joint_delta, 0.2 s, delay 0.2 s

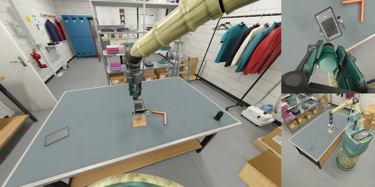R joints 148 2 49 105 -31 -57 -96, 598 143 360, 1 0 -100, -40 -92 -1, 32. Torso joints 605. Base. Head 11 36. Camera 135 17 709, 79 16 -59, 20 -98 0

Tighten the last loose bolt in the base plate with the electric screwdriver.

R498499499501499502500478 B500500500
